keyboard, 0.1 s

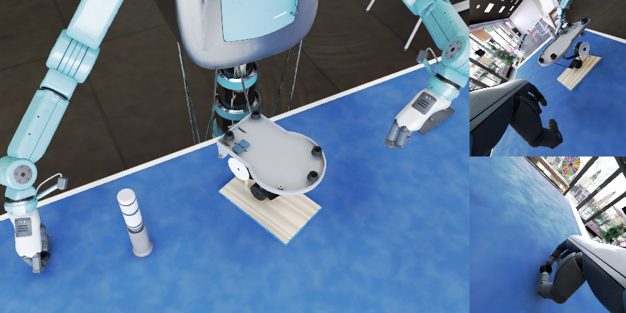R -439 981 487, 0 100 0, 10 0 -99, 9, tips 17 29 107, 18 62 109, 6 45 63. L 374 789 677, 0 100 0, 76 0 65, 21, tips 17 -22 106, 17 -72 108, 6 -43 74. Base. Camera 980, 0 78 63, 100 0 0

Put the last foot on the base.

R> d2 r9 s1 x9 L> x1
